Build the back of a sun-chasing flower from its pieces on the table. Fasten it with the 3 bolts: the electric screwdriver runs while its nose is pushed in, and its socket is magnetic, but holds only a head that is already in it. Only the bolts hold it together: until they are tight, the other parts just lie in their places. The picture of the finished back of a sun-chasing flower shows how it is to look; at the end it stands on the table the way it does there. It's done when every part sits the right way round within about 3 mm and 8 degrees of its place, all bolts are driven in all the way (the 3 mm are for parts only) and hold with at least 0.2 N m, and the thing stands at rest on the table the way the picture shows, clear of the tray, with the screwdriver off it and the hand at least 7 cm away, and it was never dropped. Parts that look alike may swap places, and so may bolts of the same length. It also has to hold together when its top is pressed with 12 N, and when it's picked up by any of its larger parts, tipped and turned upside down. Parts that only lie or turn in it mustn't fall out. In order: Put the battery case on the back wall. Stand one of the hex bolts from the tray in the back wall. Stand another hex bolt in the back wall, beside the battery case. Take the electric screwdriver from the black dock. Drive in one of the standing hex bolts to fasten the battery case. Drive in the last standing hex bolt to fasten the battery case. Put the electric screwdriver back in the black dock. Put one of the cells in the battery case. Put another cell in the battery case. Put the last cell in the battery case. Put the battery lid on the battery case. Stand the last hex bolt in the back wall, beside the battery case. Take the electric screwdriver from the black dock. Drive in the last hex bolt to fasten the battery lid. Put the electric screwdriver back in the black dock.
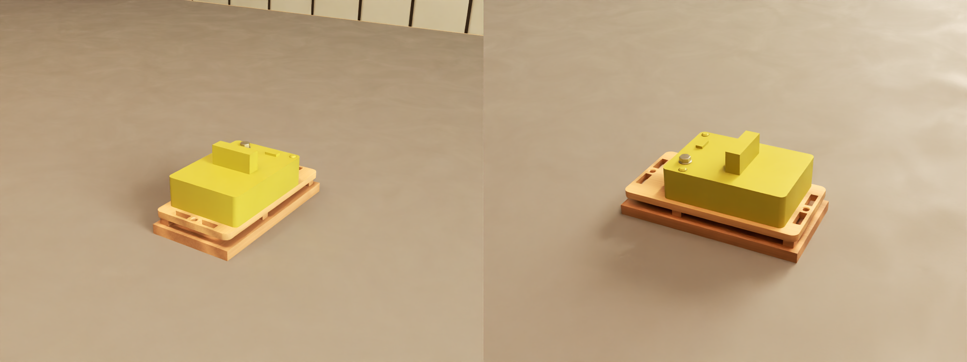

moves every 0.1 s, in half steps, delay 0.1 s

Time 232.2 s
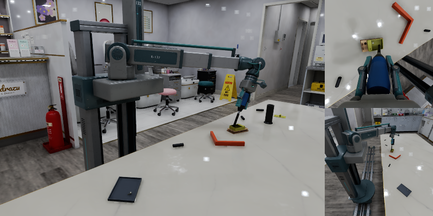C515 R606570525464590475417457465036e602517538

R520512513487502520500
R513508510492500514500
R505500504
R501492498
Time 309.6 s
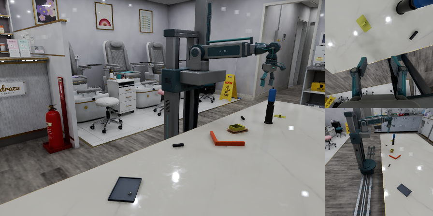C515 R667551589497600508409501458062e647496599

R408462394493498499500
R410464395493498499500
R410464395493498499500
R411464396
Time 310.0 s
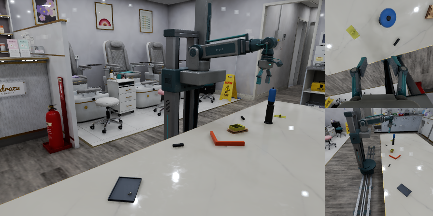C515 R652545572499600505410501457062e635491587

R411462396494500498500
R411464396494500498500
R409468396493500499500
R405480401493500499500
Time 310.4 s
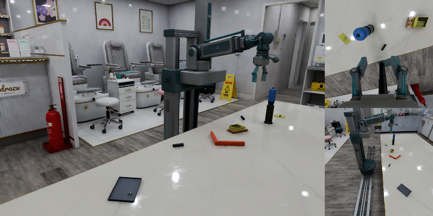C515 R637538554500600502410501457062e621486572

R401494406493500499500
R398510413491500498500
R396524419491500498500
R392536424491500498500
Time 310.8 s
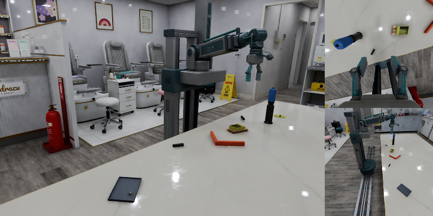C515 R623537541501600499410501457062e612485564

R388542426491500498500
R388546426490500497500
R388548426490500497500
R388548426490498497500
